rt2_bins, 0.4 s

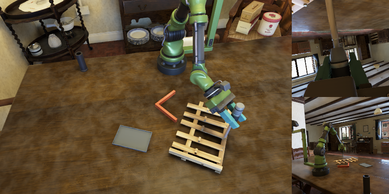R 516 119 901, 76 49 -43, -55 84 0, 34. Camera 884 -242 1508, -66 6 -74, 14 99 -4

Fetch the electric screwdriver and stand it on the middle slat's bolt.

0 128 128 131 128 127 128 165
